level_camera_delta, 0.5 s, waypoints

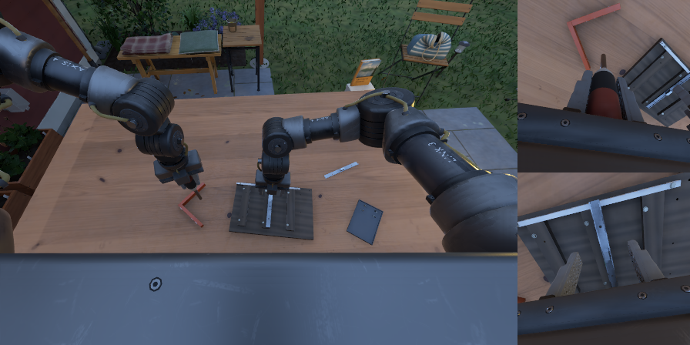R 46 670 302, 0 100 0, 100 0 -10, 64. L -208 540 275, 0 100 1, 94 0 34, 31. Base. Head 0 60. Camera 753, 0 87 50, 100 0 0

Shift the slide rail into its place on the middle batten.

R497520480500501500486 L500499500500500500479 E501500
